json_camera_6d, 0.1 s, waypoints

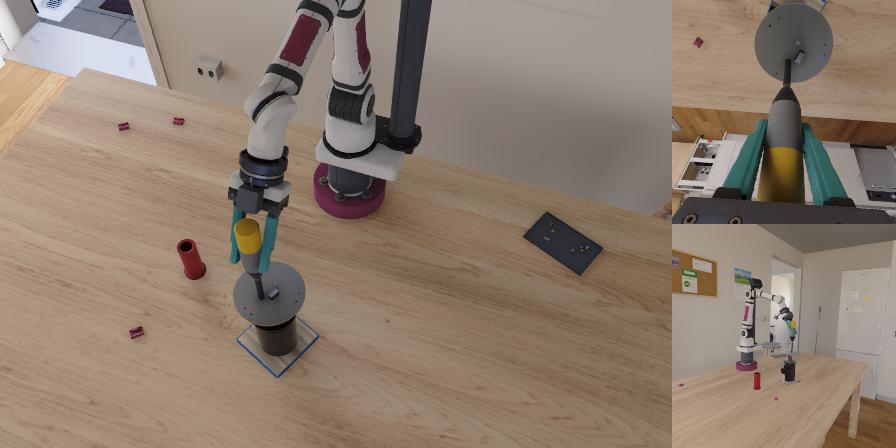R -133 55 919, -18 88 44, 93 30 -21, 37. Camera 1118, -1 -58 -82
{"arm": {"position": [-0.133, 0.055, 0.919], "rotation": [0.319, -0.373, 0.871, 0.931, 0.297, -0.213], "gripper": 0.037}}

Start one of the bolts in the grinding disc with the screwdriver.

{"arm": {"position": [-0.133, 0.050, 0.913], "rotation": [0.328, -0.373, 0.868, 0.927, 0.306, -0.218], "gripper": 0.028}}
